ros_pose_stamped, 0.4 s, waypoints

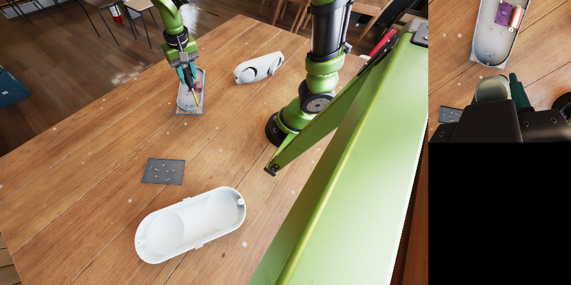R 394 158 176, 0 -9 -100, -38 -92 8, 34. Camera 21 451 527, 30 -36 -88, -77 -64 0
pose: {position: {x: 0.3937, y: 0.1578, z: 0.1764}, orientation: {x: 0.980, y: -0.194, z: 0.010, w: 0.045}}
gripper: {position: 0.0345}

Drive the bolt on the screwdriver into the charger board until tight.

pose: {position: {x: 0.4350, y: 0.1149, z: 0.1836}, orientation: {x: 0.953, y: -0.239, z: 0.178, w: 0.056}}
gripper: {position: 0.0015}
